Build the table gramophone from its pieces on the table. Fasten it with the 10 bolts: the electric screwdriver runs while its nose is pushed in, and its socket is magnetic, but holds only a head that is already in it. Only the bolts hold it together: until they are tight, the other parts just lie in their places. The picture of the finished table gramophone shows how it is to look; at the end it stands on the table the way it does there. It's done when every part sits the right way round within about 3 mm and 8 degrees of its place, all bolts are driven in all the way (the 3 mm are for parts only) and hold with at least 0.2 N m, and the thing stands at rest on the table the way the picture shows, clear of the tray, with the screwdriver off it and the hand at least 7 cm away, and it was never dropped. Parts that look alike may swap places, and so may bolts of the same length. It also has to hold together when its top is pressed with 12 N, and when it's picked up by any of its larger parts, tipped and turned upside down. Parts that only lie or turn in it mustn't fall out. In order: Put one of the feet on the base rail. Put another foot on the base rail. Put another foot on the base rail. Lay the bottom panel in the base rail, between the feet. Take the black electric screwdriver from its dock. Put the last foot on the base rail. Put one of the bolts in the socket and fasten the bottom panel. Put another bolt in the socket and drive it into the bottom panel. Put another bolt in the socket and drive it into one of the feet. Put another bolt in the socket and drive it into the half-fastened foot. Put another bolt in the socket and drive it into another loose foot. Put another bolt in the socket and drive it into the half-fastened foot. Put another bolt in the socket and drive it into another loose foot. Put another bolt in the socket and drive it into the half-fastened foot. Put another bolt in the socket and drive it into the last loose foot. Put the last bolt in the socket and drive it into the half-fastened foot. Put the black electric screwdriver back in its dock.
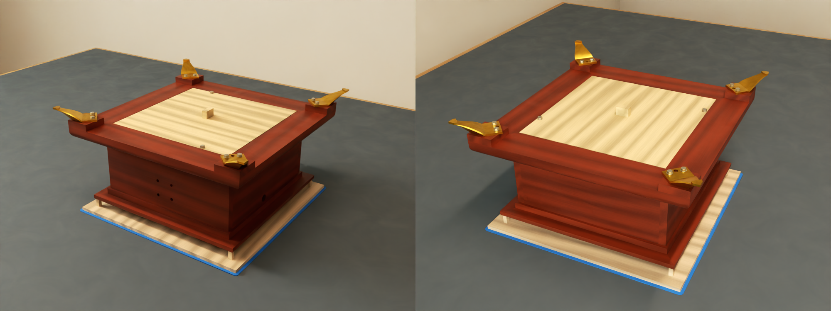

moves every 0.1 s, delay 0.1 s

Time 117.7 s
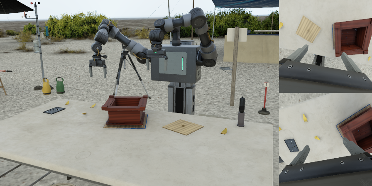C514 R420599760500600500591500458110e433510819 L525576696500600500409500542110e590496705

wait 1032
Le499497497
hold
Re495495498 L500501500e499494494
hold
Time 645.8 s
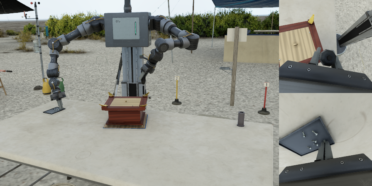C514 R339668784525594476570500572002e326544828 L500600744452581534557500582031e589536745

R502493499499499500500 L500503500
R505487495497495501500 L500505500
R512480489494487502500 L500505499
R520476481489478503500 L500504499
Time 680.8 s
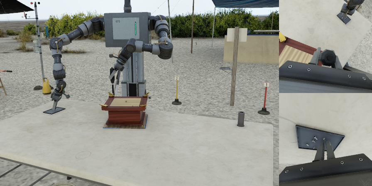C514 R327664774466594501499500400009e337541796 L443598746442582495491500600031e543549735

hold
hold
hold
hold
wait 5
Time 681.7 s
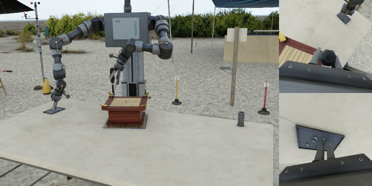C514 R327664774466594501499500400009e337541796 L443598746442582495491500600031e543549735

hold
hold
hold
hold
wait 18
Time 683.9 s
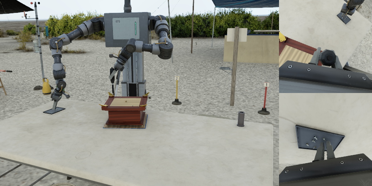C514 R327664774466594501499500400009e337541796 L443598746442582495491500600031e543549735

hold
hold
hold
hold
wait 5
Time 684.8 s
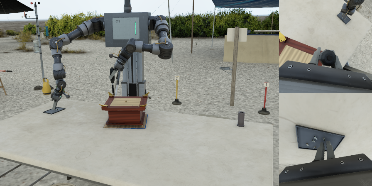C514 R327664774466594501499500400009e337541796 L443598746442582495491500600031e543549735

hold
hold
hold
hold
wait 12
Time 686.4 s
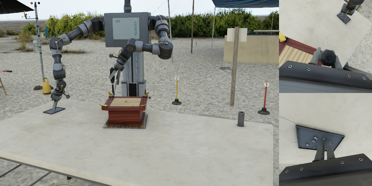C514 R327664774466594501499500400009e337541796 L443598746442582495491500600031e543549735

hold
hold
hold
hold
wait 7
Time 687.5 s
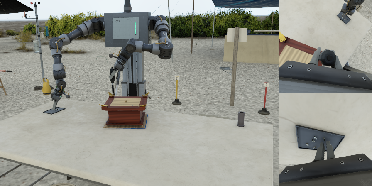C514 R327664774466594501499500400009e337541796 L443598746442582495491500600031e543549735

hold
hold
hold
hold
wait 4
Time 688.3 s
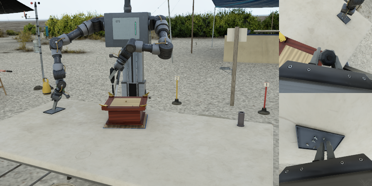C514 R327664774466594501499500400009e337541796 L443598746442582495491500600031e543549735

hold
hold
hold
hold
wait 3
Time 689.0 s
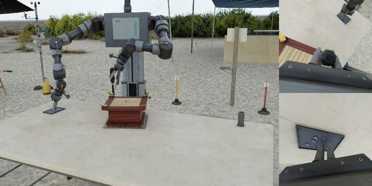C514 R327664774466594501499500400009e337541796 L443598746442582495491500600031e543549735

hold
hold
hold
hold
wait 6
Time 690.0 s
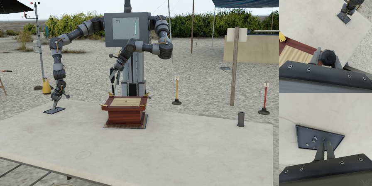C514 R327664774466594501499500400009e337541796 L443598746442582495491500600031e543549735

hold
hold
hold
hold
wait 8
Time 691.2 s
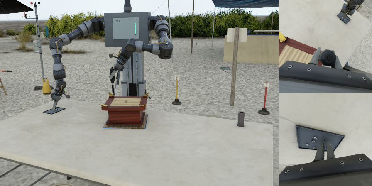C514 R327664774466594501499500400009e337541796 L443598746442582495491500600031e543549735

hold
hold
hold
hold
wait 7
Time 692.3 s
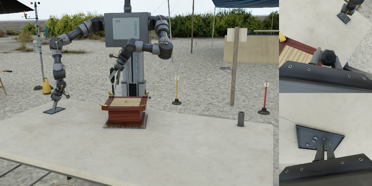C514 R327664774466594501499500400009e337541796 L443598746442582495491500600031e543549735

hold
hold
hold
hold
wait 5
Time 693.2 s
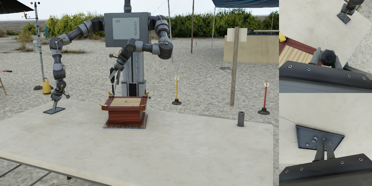C514 R327664774466594501499500400009e337541796 L443598746442582495491500600031e543549735

hold
hold
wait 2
R500500500
R500502500500499500500 L501500500
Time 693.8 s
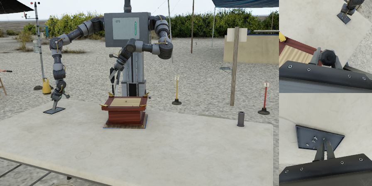C514 R327664774466594501499500400009e337541796 L443598746442582495491500600031e543549735

R500505500500497500500 L501501500
R499506501 L501502500
R500506501 L500502500
R500505501 L500502499
